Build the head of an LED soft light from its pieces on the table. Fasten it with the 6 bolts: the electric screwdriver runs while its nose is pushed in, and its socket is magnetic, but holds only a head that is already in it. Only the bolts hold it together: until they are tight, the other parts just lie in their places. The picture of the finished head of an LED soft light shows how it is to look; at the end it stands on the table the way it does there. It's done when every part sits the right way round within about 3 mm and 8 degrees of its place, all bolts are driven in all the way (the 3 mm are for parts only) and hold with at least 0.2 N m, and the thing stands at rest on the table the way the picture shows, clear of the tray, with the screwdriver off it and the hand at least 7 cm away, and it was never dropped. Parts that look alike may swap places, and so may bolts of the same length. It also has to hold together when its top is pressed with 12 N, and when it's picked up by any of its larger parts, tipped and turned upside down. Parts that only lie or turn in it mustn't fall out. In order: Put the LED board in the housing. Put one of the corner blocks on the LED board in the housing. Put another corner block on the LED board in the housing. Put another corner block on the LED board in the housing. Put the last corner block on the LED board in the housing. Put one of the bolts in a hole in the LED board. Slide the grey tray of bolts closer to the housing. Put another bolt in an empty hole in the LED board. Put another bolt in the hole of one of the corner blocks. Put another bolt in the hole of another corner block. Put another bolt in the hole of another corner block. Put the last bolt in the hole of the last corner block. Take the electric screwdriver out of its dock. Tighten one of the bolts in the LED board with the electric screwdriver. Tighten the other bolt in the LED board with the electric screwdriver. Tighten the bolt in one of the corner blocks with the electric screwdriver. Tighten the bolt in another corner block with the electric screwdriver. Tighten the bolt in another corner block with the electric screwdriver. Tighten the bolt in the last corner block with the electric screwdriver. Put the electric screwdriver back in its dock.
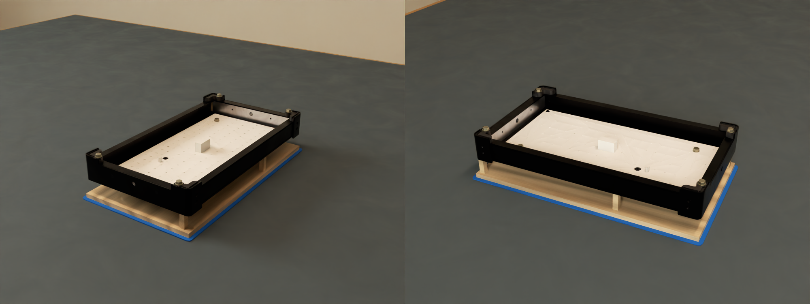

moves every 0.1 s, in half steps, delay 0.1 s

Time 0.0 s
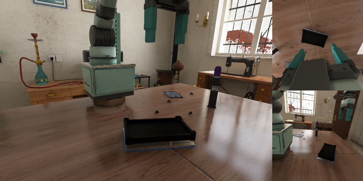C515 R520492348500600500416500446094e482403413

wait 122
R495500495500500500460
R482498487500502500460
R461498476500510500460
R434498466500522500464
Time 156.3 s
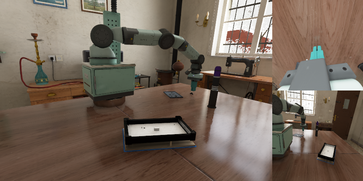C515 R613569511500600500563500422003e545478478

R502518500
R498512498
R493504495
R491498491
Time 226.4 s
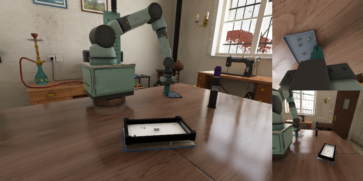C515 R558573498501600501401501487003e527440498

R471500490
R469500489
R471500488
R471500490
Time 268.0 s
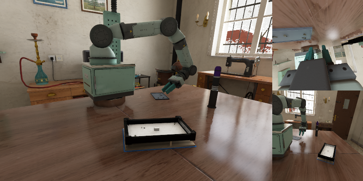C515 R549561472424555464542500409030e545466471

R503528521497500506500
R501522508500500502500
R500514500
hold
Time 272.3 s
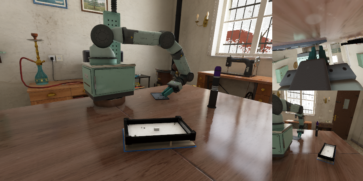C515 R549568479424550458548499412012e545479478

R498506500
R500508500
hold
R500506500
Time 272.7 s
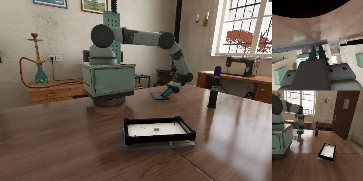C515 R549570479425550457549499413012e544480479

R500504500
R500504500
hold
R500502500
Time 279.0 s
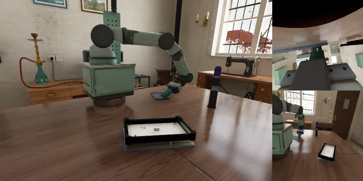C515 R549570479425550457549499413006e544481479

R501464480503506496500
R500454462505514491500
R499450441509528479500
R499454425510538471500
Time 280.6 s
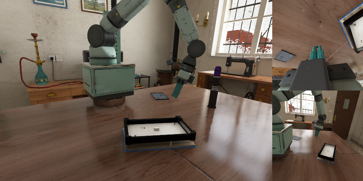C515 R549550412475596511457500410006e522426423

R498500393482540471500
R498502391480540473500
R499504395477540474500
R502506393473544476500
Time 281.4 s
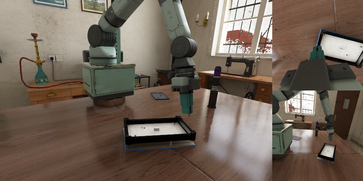C515 R549552368511597480413500452006e514425412

R501522450483520493500
R501522478492508499500
R501520494498502500500
R500514500
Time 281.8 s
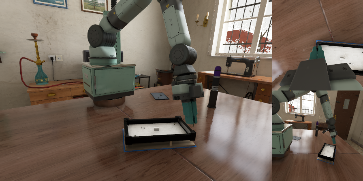C515 R549556358512594469407500464006e520431413

R500508502
hold
hold
hold
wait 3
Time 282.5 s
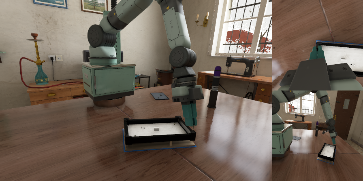C515 R549558359512594469407500463006e521432412

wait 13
R500504500
R500508500500500502500
hold
hold
hold
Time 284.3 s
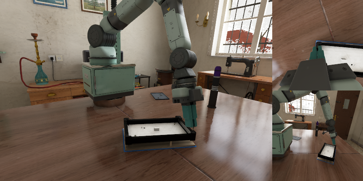C515 R550559359511594469407499463006e521433412

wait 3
R500502500
hold
R500504500
hold
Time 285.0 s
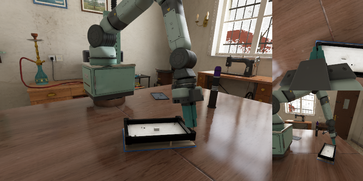C515 R550559359511594469407499463006e521433412

R500504500
R500504500
R500506500
R500506500
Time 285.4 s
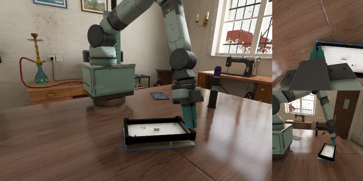C515 R550560359511594469407499463006e522434412

R500506500
R500506500
R500506500
R500504500
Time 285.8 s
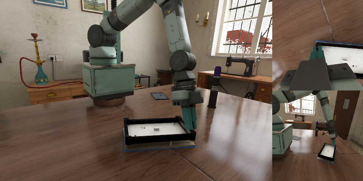C515 R549561359511594469407499463006e522435412

R500502500
R500502500
R500504500
hold
hold
R500502500
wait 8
R500502500500500500506
hold
hold
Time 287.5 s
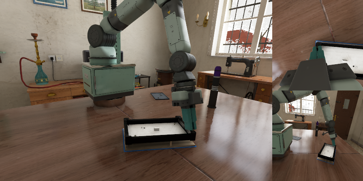C515 R549562359511594468407499463006e522435412

hold
hold
R500494500
R500488500500500500518
R500482498
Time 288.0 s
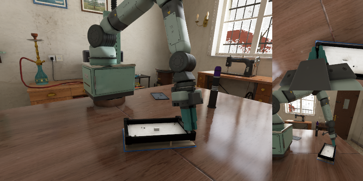C515 R549562359511594469407499464012e522435412

R500480500
R500486500
hold
hold
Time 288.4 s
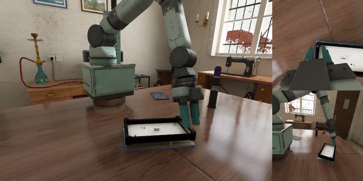C515 R549558359512594468407499463030e521432413

hold
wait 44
R500496500
R500486500
R501476504
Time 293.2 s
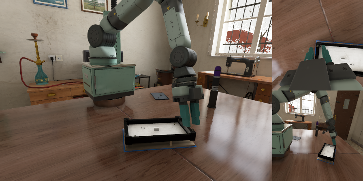C515 R549557359511594468407499464030e521432413

R508470511502498500500
R520472527506490503500
R534482558517476509500
R538492584525462512500
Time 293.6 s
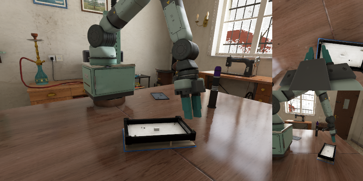C515 R552552363512595472409499459030e519428415

R534496600528456516500
R525498603527456520500e503496510
R521496608525454522500
R514498609523456522500
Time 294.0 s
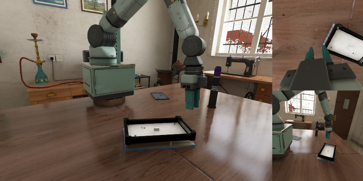C515 R559551384504600493426499432030e518426416

R513500607521460521500
R510500609519460523500
R507500606517460525500
R506502608514460526500
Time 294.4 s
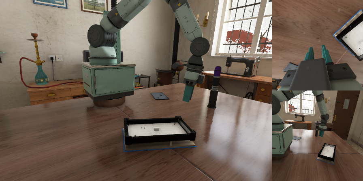C515 R561551407488599506450499413030e522427422

R504504610512460528500
R502506607510460528500
R501508605508462527500
R499508601506464527500
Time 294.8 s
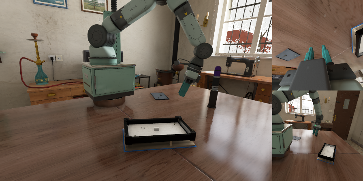C515 R561551429466594507478499403030e530432432

R497508603504462527500
R495508604502462527500
R493508602498462528500
R491508600496462528500
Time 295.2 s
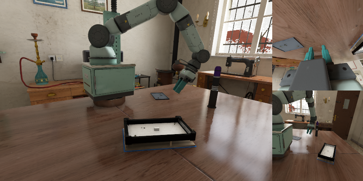C515 R560553451448585497505500400030e538440446

R489510601496462528500
R488512593494464525500
R483514599492460527500
R480514596490460527500
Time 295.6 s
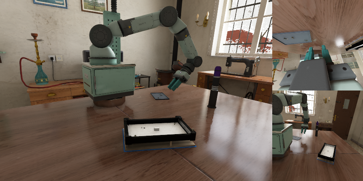C515 R558555472435573477533499405030e543451464

R476518596488460527500
R473524589486460526500
R465530586484460524500
R463534571485466520500
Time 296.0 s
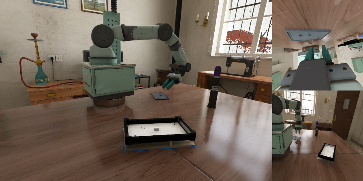C515 R552559491433556451559500419030e542468485

R471530546490480511500
R480528525495492503500
R493522509500498500500
R500516502
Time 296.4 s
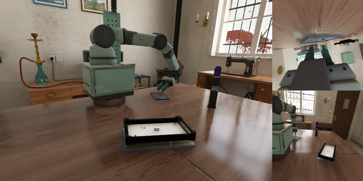C515 R546565500437549439569499428030e537480498

R502508500500500500500
hold
R500500500
hold
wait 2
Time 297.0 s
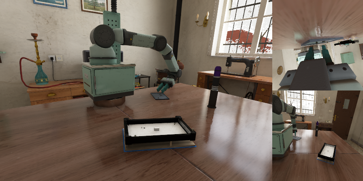C515 R547567500437549439569499428030e537483499

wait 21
R500502500500500500482
R500506498502498500500
R500510498502496498500
R500510498
R500508500
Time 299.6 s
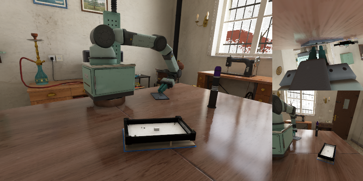C515 R547568500438549439570500429012e537483499

R500508500
R498508500
R498508500
R500506500
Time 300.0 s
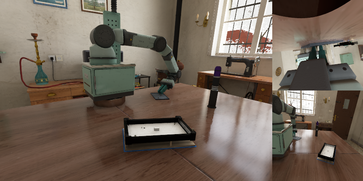C515 R547570500438550439570500429012e537484499

hold
R500502500
R500502500
R500504500
R500500500
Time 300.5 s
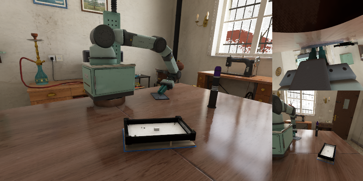C515 R547571500438550439570500429012e537485499

hold
hold
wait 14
R502500502
R502498502
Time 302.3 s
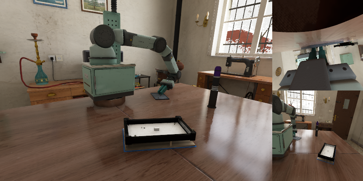C515 R547571500438550439570500429012e537485499

hold
hold
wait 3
R500500500500500500497
R500500500500500500497
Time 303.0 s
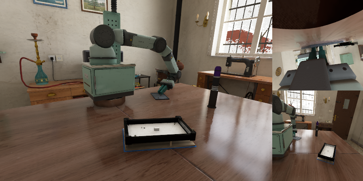C515 R547570500438550439570500429012e537485499

R500500500500500500505
R500500500500500500505
R500500500500500500505
R500500500500500500505
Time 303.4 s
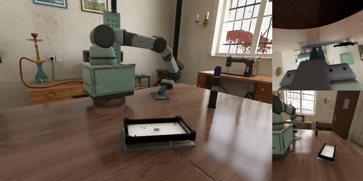C515 R547570500438550439570500429007e537485499

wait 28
R500496500
R500486500
R497474492500502500500
R492462475502508498500
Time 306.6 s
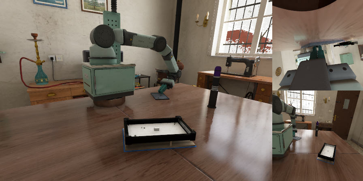C515 R547569500439550439570500429006e537484499

R485456453507518491500
R475456434513532484500
R469462421515542478500
R468468412516546476500
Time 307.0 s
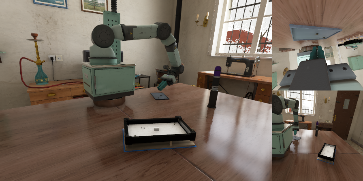C515 R543560489434558453558499418006e540466489

R468474412514544476500
R467476408510544475500
R467480410508542475500
R469482410505540477500
